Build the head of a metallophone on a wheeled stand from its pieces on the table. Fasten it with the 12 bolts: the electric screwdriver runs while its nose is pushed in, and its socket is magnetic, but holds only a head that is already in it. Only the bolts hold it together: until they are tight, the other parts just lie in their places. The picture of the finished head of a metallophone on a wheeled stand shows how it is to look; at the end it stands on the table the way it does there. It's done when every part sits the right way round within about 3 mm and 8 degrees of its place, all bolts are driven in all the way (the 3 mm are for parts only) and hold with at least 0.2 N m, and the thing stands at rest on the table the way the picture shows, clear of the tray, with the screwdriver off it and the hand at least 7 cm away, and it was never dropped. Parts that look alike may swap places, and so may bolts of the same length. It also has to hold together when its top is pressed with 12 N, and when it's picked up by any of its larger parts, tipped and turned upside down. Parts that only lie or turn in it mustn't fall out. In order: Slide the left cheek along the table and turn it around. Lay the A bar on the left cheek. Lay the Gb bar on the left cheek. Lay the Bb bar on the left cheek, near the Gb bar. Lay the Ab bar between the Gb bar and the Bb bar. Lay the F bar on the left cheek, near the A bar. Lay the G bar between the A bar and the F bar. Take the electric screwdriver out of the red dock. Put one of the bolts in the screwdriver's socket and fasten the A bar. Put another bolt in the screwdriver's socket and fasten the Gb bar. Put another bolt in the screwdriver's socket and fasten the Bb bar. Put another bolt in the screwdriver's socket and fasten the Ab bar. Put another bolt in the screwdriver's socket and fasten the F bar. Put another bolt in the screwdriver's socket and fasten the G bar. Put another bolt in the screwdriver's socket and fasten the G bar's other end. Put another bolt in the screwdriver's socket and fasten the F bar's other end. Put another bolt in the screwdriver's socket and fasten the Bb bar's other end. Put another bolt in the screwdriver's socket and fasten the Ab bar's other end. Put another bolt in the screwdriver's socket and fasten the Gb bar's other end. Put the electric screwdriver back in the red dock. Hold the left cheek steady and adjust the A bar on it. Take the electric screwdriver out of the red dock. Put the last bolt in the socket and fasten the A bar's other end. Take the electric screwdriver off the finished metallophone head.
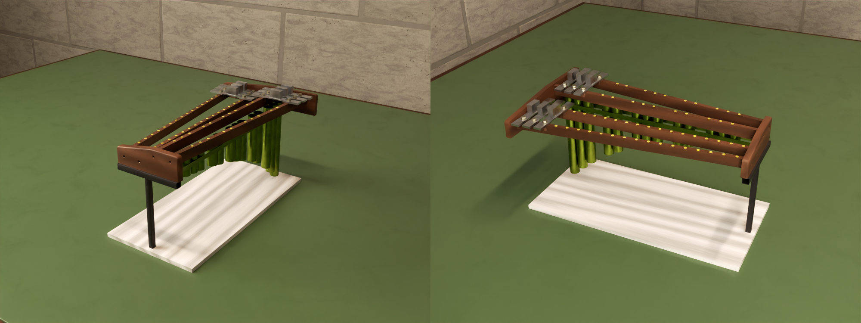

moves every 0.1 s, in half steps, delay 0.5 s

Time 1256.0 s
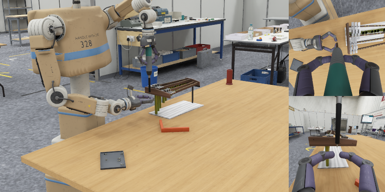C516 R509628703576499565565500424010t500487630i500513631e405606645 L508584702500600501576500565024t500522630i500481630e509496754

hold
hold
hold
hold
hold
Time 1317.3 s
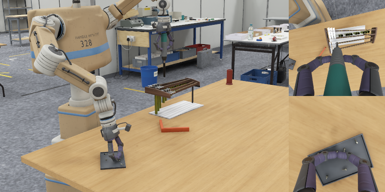C516 R475658587522597493470500405000t500493630i500507630e416555584 L529572726500600501576499565023t500521630i500481631e510490776

hold
hold
hold
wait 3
R499494504503502500500 L492498497
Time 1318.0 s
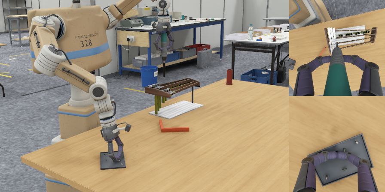C516 R475658586522597493470500405000t500493629i500506630e416556584 L529572725500600501576499565023t500521630i500481631e510490777

R500480510506508499500 L479500478
R504468518512518497500 L465502460
R507468531519530495500 L450502446e491500450
R510476543526542495500e498498496 L442504437
R509482550532550497500 L442504435
R514484554535554497500 L447508438
R514484557538554499500 L453520446
R514484557540556501500 L462532458
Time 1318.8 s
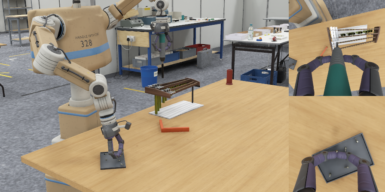C516 R476653590523597498459508409000t500493629i500506630e415554583 L522573718501600501576499565023t500521630i500481631e510490770

R514484557540556503500 L478538480
R514486557541556506500 L490534497
R516486558543554510500 L496518505
R516484558543556513500
